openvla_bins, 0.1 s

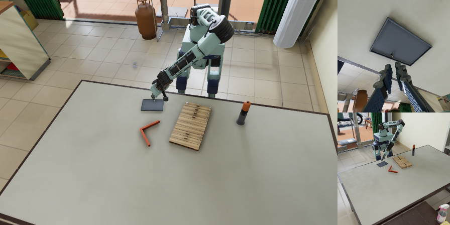R -92 -109 1294, -26 24 93, -74 57 -36, 11. Base. Camera 1025, -8 -60 -80

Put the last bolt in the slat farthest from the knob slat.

128 129 129 135 124 130 20 128 128 128
